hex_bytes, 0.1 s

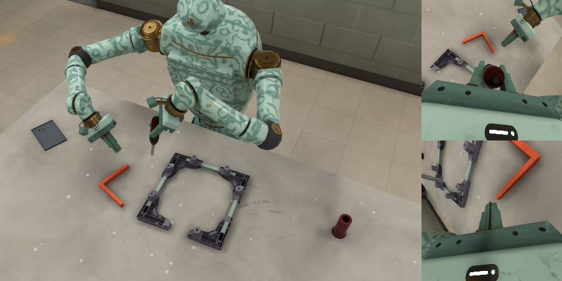R -354 1049 900, 56 75 -35, -83 48 -30, 2. L -188 869 829, -60 80 5, -8 -13 99, 32. Base. Camera 1134, 0 74 67, 100 0 0

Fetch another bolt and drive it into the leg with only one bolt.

82175B84F85D83D624FFF82387180578B86C87BCDB800800800
